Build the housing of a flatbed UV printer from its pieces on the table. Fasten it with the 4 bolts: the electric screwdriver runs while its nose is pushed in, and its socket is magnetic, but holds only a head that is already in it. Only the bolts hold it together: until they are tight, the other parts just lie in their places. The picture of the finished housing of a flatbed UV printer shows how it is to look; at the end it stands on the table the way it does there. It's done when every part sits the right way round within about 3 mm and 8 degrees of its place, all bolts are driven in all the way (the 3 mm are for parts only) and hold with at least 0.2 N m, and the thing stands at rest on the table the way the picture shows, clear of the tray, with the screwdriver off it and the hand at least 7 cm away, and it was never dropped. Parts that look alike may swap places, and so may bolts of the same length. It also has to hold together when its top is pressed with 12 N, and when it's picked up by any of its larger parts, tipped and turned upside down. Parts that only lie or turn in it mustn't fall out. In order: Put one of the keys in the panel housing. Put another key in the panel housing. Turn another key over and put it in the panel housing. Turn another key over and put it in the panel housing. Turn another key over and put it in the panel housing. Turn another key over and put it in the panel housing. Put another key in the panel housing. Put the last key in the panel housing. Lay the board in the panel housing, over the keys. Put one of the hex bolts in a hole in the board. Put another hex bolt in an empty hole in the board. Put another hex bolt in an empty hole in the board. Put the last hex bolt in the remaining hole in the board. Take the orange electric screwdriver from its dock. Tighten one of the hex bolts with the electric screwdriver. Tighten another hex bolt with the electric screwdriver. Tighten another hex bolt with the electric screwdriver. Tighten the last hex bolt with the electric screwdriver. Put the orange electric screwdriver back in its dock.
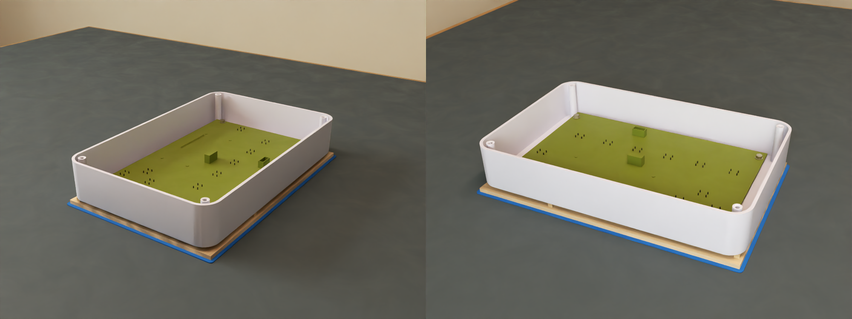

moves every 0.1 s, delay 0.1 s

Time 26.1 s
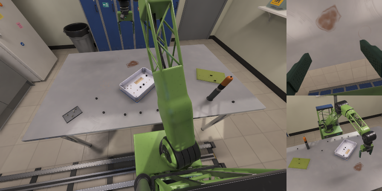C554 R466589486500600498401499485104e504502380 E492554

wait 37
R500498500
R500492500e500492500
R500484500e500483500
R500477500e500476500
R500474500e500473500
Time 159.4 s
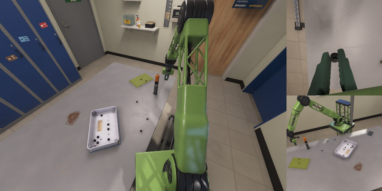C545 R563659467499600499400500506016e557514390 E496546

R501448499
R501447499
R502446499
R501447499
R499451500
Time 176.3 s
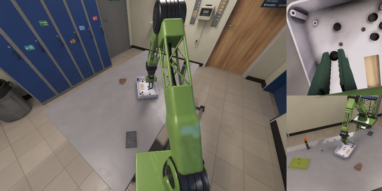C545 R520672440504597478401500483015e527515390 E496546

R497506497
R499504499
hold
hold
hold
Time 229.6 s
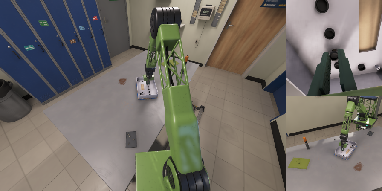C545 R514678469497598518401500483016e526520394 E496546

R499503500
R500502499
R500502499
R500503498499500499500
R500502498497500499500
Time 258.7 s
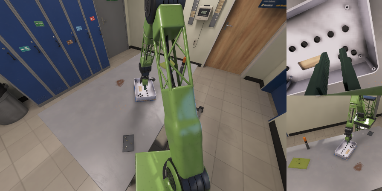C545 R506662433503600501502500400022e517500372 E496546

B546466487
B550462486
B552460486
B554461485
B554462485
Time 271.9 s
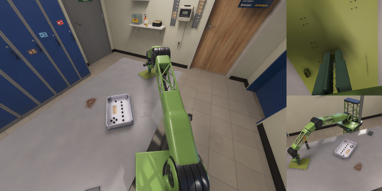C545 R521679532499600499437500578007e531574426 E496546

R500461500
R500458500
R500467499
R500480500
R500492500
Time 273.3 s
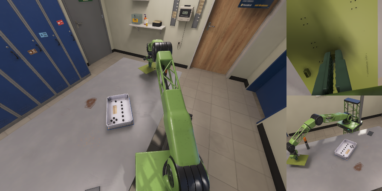C545 R521660531499600498437500578007e532565422 E496546

B470519507
R500499499501500499500 B461524509
B454529510
B449533511
B446535512
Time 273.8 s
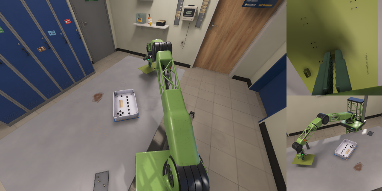C545 R521660531499600499437500578007e532564422 E496546

R500499500 B444537513
B445538513
B447537513
B451534512
B457531510
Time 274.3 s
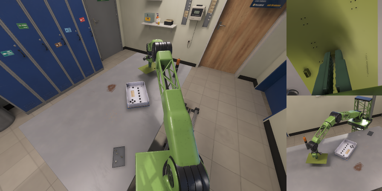C545 R521660532500600499437500578007e532564422 E496546

B464527508
B472521507
B480514505
B490507503
hold
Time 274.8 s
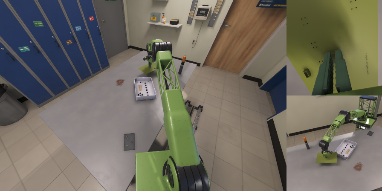C545 R521660532500600499437500578007e532564422 E496546

hold
hold
hold
hold
hold
hold
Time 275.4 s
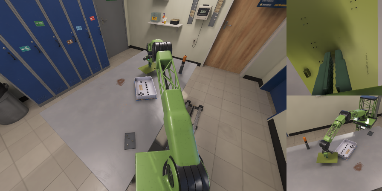C545 R521660532500600499437500578007e532564422 E496546

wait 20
R498500496500498500500
R496500490500496500500
R492499476500491500500
R488499462500486500500
R485499452500483500500
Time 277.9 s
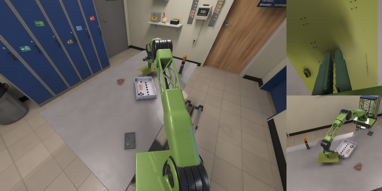C545 R520661527500600499432500573007e531558419 E496546

R484501449499482500500
R484501448498481500500
R484500447499480500500
R486500447499480500500
R488500447499480500500
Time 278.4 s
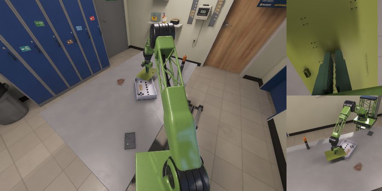C545 R512661500500600499411500546007e525534405 E496546

R489501449499481500500
R490500450499481499500
R491500450499480499500
R490500449499480500500
R492500451499482500500
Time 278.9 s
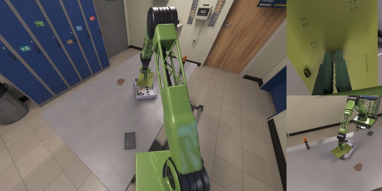C545 R506662473501600499401501511007e521518392 E496546

R494503457499485500500
R496507470499489500500
R497509484499494500500
R499507494
hold
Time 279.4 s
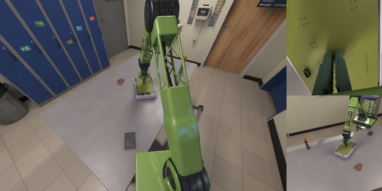C545 R503665454501600499401501487007e518511385 E496546

hold
hold
R500500500
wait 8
R500500500
R501501500
R501502500
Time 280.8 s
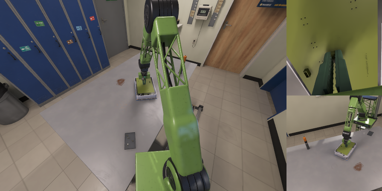C545 R503665453501600498401501487007e518511385 E496546

R501503500500499500500
R501503499
R501504499
R501504500
R500506501
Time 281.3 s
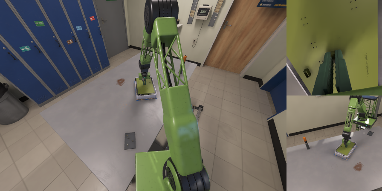C545 R504667453501600498401501486007e518512386 E496546

R499509500
R499511499
R500513499
R500512500
R499511500
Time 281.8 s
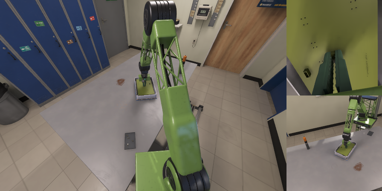C545 R504672453501600498401501486007e518515389 E496546

R499508500
R500506500
R501504501
hold
R500500500
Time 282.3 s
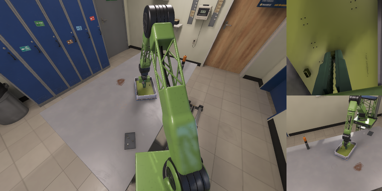C545 R504677453501600498401501486007e517518391 E496546

R500500499
hold
R501500500
hold
hold
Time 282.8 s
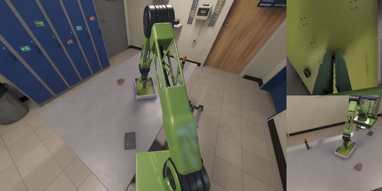C545 R504677453501600498401501486007e517518391 E496546

R500501500
hold
R500501500
R500501500
hold
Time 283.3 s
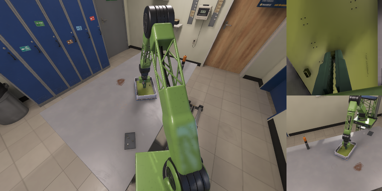C545 R504677453501600498401501486007e517518391 E496546

hold
hold
hold
hold
hold
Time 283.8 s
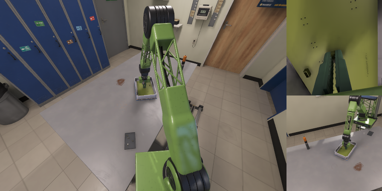C545 R504678453501600498401501486007e517518392 E496546

hold
hold
hold
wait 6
R499500500
hold
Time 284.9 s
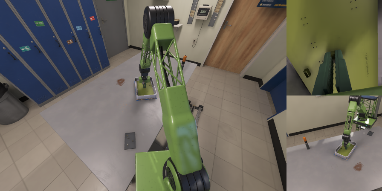C545 R504678453501600498401501486007e517518391 E496546

hold
hold
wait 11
R500500500500500500514
R500500500500500500506
hold
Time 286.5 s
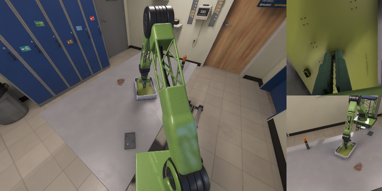C545 R504678453501600498401501486013e517518392 E496546

hold
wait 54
R500499500
R500496500
R500489500
R500476500
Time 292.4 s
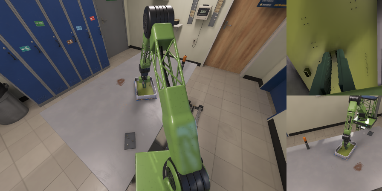C545 R504677453501600498401501486013e517518391 E496546

R501466499
R501468500
R500479500
R499491501
hold
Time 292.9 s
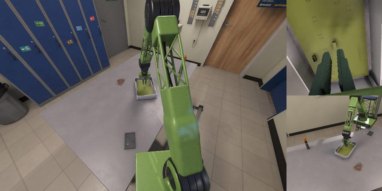C545 R504664453501600499401501486013e519510384 E496546

hold
R500500500
hold
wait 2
B498502498
B493506495
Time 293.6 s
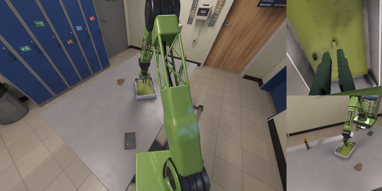C545 R504663453501600498401501486013e519509384 E496546

B486510491
B480515487
B474520483
B468524480
B462527477
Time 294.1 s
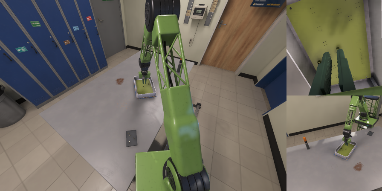C545 R504663453501600498401501486013e519509383 E496546

B457530473
B452532470
B447533468
B443534466
B440535465
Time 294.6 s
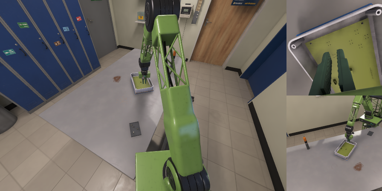C545 R504663453501600498401501486013e519510381 E496546

B438534464
B435532463
B434530463
B434529463
B435527464
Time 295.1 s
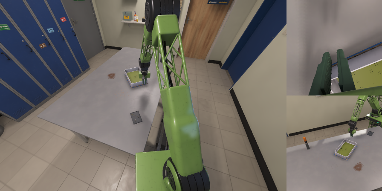C545 R504663453501600498401501486013e519510384 E496546

B437524465
B439520467
B443517469
B447516472
B453513475
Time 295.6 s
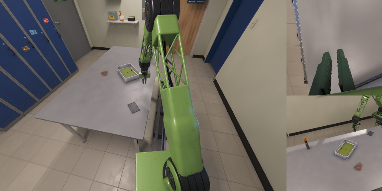C545 R504663453501600498401501486013e519509384 E496546

B458510478
B465507481
B472505484
B479504488
B487503493
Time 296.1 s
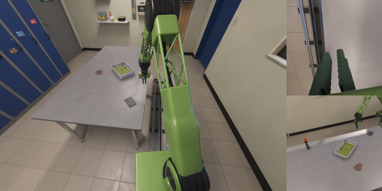C545 R504663453501600498401501486013e519509384 E496546

B494501497
hold
hold
hold
hold
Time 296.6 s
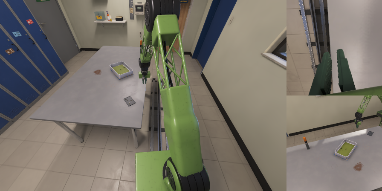C545 R504663453501600498401501486013e519509384 E496546

hold
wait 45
R499500499499502500500
R497501496498504500517
R495502493495508500500
R493503489493512500500
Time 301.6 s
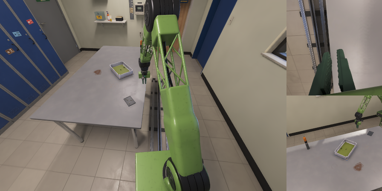C545 R503663453501600497401501489013e519510384 E496546

R491504488491515500500
R489503486491516500500
R489503487491517501500
R489502487491516502500
R489503487490516503500
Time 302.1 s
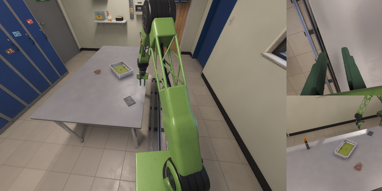C545 R498664446498598482401501515030e516513386 E496546

R489503486490516503500
R489502486491517503500
R489502487491517504500
R490502487492516505500
R490503488492516506500
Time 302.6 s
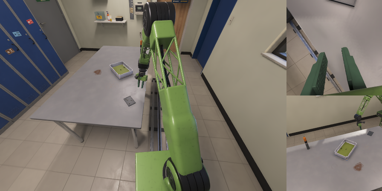C545 R492665439485594468410501544030e517516389 E496546

R490502487492516506500
R490502488492516506500
R490502487493517506500
R490503487494517507500
R491503487494516508500
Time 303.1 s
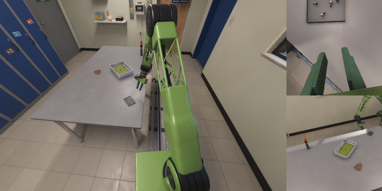C545 R486667432465586463428500569030e521517391 E496546

R491502487494516508500
R490502487494516508500
R490502488495517508500
R491502488496517509500
R492501487496516509500
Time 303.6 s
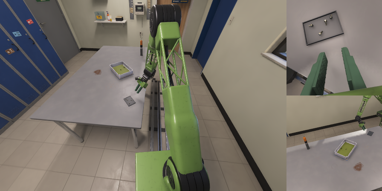C545 R481668426443576469452500588030e525517392 E496546

R491502487496516509500
R491502487497516510500
R492502487498516510500
R492504487498516510500
R491508487499516510500
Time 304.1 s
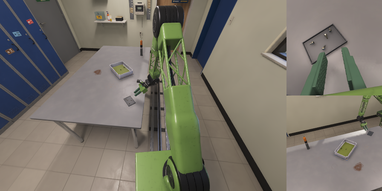C545 R476669419424563485480499598030e529519394 E496546

R492509487500517510500
R492506487500517509500
R493503488500516509500
R494502490501514509500
R496501493501512507500
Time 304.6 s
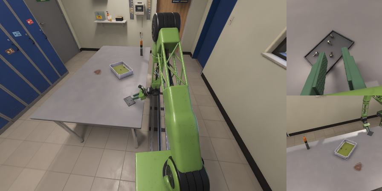C545 R472672413414549510511499599030e528525399 E496546

R497501495501508504500
R498500497501504503500
hold
hold
R500500500
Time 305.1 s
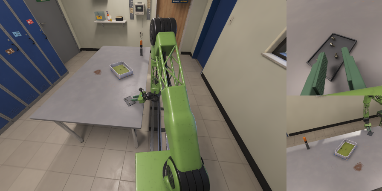C545 R471673410412542522523499597030e526530402 E496546

hold
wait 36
R500500500500500500485
R497502501500499500500
R494503501500498500500
R491506502499497499500
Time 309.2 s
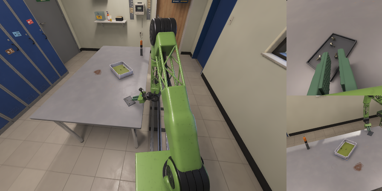C545 R471673410412542521523499597017e525531403 E496546

R489508502499497499500
R492507502500497500500
R497505501
R500503500500500500500
R499505500
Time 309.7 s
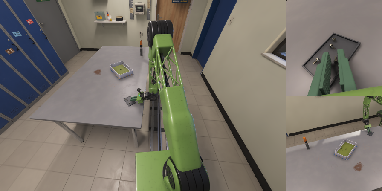C545 R467676411411543517518499598015e522533404 E496546

R500504500
R500503500
R500502500
hold
hold
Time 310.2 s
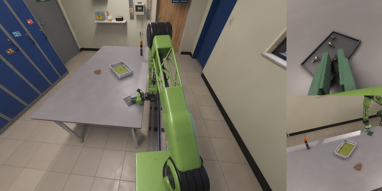C545 R467678411411543517518499598015e522535405 E496546

R500500500500500500485
hold
hold
hold
hold
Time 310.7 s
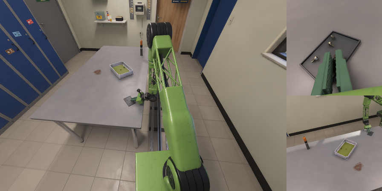C545 R467678411411543517518499598008e522535405 E496546

hold
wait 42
R500497500
R501491500
R501480500
R500469501
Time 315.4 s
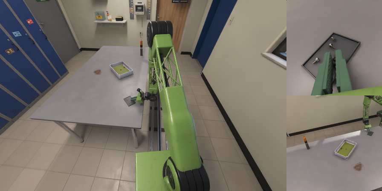C545 R467676411411543517518499598008e522534404 E496546

R499463500
R499464499
R500472499
R500483499
R500493500
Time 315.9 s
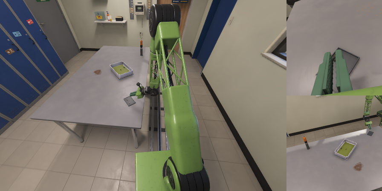C545 R467659411411543517518499598008e524517392 E496546

hold
hold
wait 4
B504500502
B513498509
B526495518
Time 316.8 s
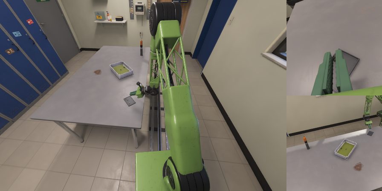C545 R467658411411543517518499598008e524515391 E496546

B539493526
B550491533
B557488538
B560485540
B560484541
